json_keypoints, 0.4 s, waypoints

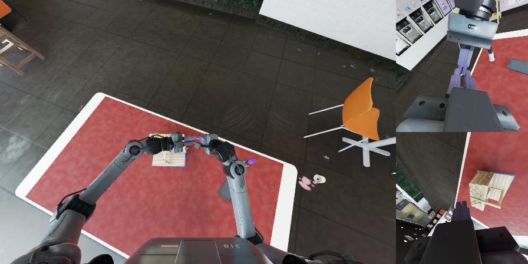R 447 -23 360, 53 42 -74, -81 1 -58, 2. L 431 20 384, 26 -89 -37, -82 0 -57, 13. Base. Head 0 69. Camera 216 0 1050, 36 0 -93, 0 -100 0
{"right": {"points": [383.0, -73.3, 448.2, 455.6, -23.4, 365.9, 437.8, -23.2, 353.3]}, "left": {"points": [399.7, 127.0, 428.8, 417.2, 20.0, 374.7, 444.4, 20.0, 393.7]}, "base": [0.0, 0.0, 0.000], "head": [-0.001, 1.200]}

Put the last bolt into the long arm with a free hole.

{"right": {"points": [384.0, -71.0, 450.6, 455.2, -20.6, 367.6, 438.5, -20.6, 355.8]}, "left": {"points": [399.6, 126.9, 428.4, 417.2, 20.0, 374.2, 444.4, 20.0, 393.2]}, "base": [0.1, 0.0, 0.000], "head": [0.001, 1.199]}
